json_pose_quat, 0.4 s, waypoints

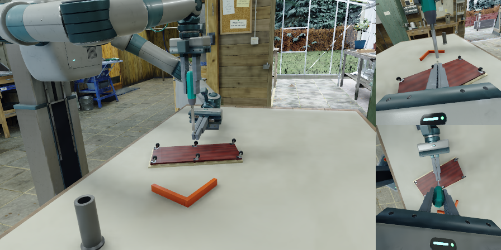R 599 -71 1000, 0 0 -100, 96 -28 0, 28. L 601 -52 832, 0 -97 -25, -100 0 0, 2. Base. Camera 882 -897 1156, -33 89 -30, 94 33 -5
{"right": {"position": [0.599, -0.071, 1.000], "rotation": [0.001, -0.800, -0.599, 0.000], "gripper": 0.028}, "left": {"position": [0.601, -0.052, 0.832], "rotation": [0.434, 0.559, -0.557, 0.435], "gripper": 0.002}, "base": [0.000, 0.000, 0.000]}

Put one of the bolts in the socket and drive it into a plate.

{"right": {"position": [0.599, -0.071, 0.999], "rotation": [0.001, -0.800, -0.600, -0.003], "gripper": 0.000}, "left": {"position": [0.600, -0.059, 0.832], "gripper": 0.000}, "base": [0.000, 0.000, 0.001]}
